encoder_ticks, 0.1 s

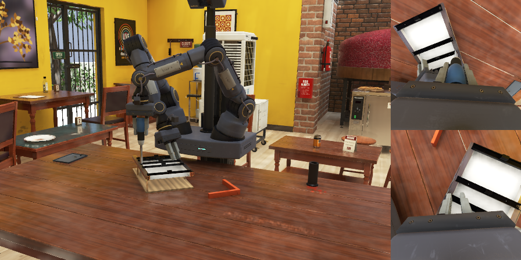R joints -15 41 7 128 61 1 63, 356 16 91, 14 48 -87, 96 -27 0, 20. L joints -29 52 17 76 -30 70 -105, 459 -91 207, -1 0 -100, 34 -94 0, 34. Torso joints 506. Base. Camera 1743 776 535, -88 -42 -20, -44 90 2
1880,2515,2128,3503,2743,2062,2760,20,1719,2638,2238,2916,1710,2844,856,34,506,0,0,2048

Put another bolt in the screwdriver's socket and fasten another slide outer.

1880,2515,2128,3503,2743,2062,2760,20,1719,2639,2239,2914,1713,2847,855,24,506,0,0,2048
